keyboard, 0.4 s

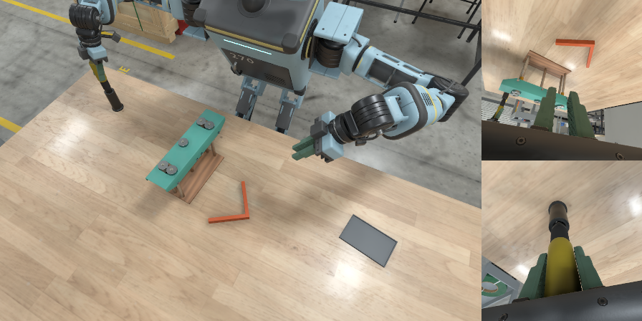R -541 723 854, -16 97 -15, 68 0 -74, 35. L 136 636 437, -65 76 8, -13 -1 -99, 17. Base. Camera 901, -2 84 54, 100 2 0

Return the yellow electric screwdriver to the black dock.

R> f6 x19
